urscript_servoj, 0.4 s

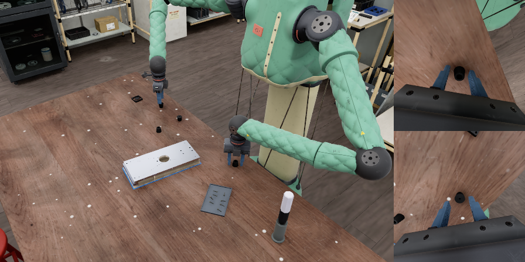R joints 58 80 -94 130 -119 67 -79, 468 -411 55, 0 0 -100, -70 -71 0, 44. L joints 44 54 -83 131 49 -84 123, 456 180 15, 0 0 -100, -71 70 0, 44. Torso joints 756. Base. Camera 1260 940 1061, -48 -62 -62, -79 61 0
servoj([1.0093, 1.3944, -1.6331, 2.2652, -2.0742, 1.1746, -1.3830]) # right
rq_move(153) # right
servoj([0.7693, 0.9425, -1.4560, 2.2866, 0.8566, -1.4682, 2.1432]) # left
rq_move(154) # left
set_torso([0.756])
set_base([0.000, 0.000, 0.0000])

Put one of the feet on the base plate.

servoj([0.7684, 0.9425, -1.4564, 2.2849, 0.8560, -1.4677, 2.1423]) # left
rq_move(165) # left
